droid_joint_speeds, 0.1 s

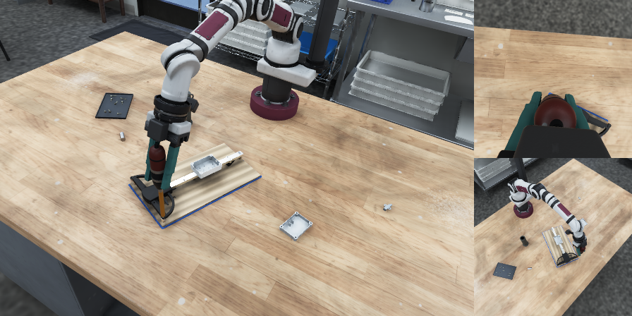R joints -1 57 47 -18 65 -15, 634 8 919, 35 -1 -94, -2 -100 0, 32. Camera 1030 378 1448, -68 -33 -66, -50 86 8

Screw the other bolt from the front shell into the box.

[0.00, -0.03, -0.06, -0.03, 0.10, -0.03, 0.99]
